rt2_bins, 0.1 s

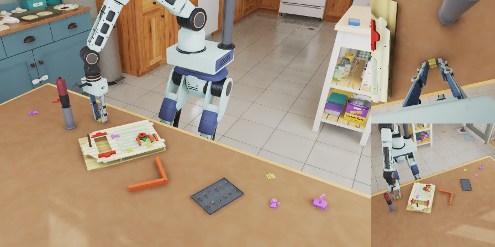R 510 -183 22, -1 1 -100, -3 -100 -1, 33. Base. Camera 1351 789 773, -71 -44 -54, -53 85 0

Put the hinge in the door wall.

0 128 128 128 128 128 128 226 128 128 128
